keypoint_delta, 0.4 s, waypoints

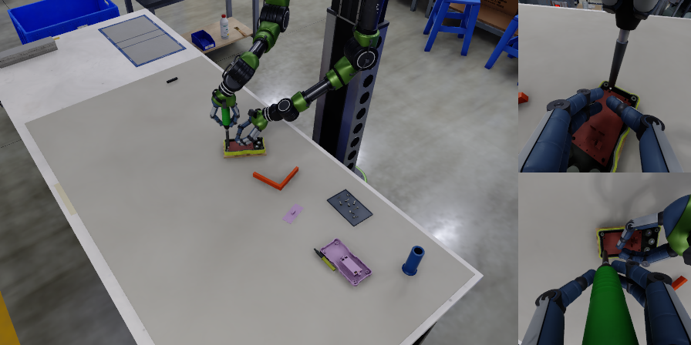R -132 1068 1282, 1 100 0, 99 -1 11, 19, tips 0 -18 144, 12 17 145, -12 19 146. L -83 1172 1296, -71 55 -44, -53 0 85, 4, tips 0 11 146, 12 -10 147, -12 -10 147. Base. Camera 1995, 0 73 69, 100 0 0

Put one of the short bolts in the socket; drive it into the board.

R501506500515500502486500499t500528485i500480491m500474488 L500500500497500504502500496t500499500i500500500m500500500 B500500500
